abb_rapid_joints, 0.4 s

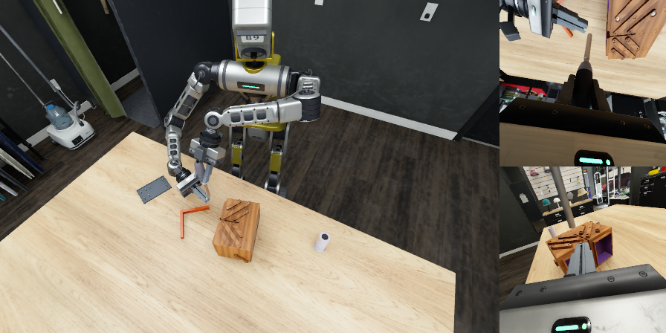R joints 25 36 -37 89 -57 33 -81, 534 -86 169, 50 86 -9, 86 -50 -1, 2. L joints 111 7 -99 81 -96 68 -121, 543 -66 337, 50 -17 -85, 33 95 0, 29. Torso joints 426. Base. Camera 969 240 1000, -60 -18 -78, -25 97 -3
T_ROB_R: MoveAbsJ [24.9,36.1,-36.6,88.9,-57.4,32.5,-80.9], vmax, fine, tool0;
T_ROB_R: g_MoveTo 1.8;
T_ROB_L: MoveAbsJ [110.5,6.8,-99.3,80.8,-96.3,68.4,-121.2], vmax, fine, tool0;
T_ROB_L: g_MoveTo 29.0;
Set_torso [426.1];
Set_base [0.0,0.0,0.0];

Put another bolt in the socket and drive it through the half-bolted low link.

T_ROB_R: MoveAbsJ [24.8,36.2,-36.5,89.0,-57.3,32.6,-80.9], vmax, fine, tool0;
T_ROB_R: g_MoveTo 0.0;
T_ROB_L: MoveAbsJ [109.7,4.6,-99.8,79.7,-97.8,67.5,-120.1], vmax, fine, tool0;
T_ROB_L: g_MoveTo 19.5;
